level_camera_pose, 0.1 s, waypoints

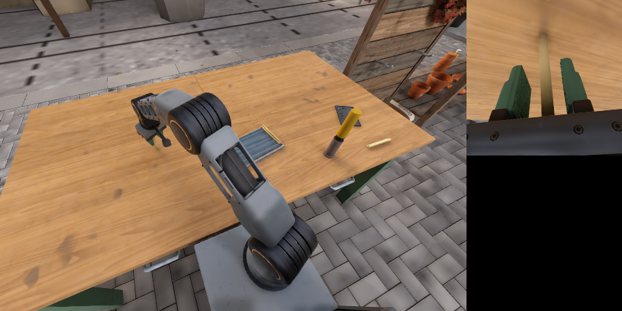R -324 579 535, -22 96 16, -58 0 -81, 37. Base. Camera 665, 0 79 61, 100 0 0
R419645384478596516442500419037 B500500500

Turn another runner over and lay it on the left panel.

R418645382486596524414500449036
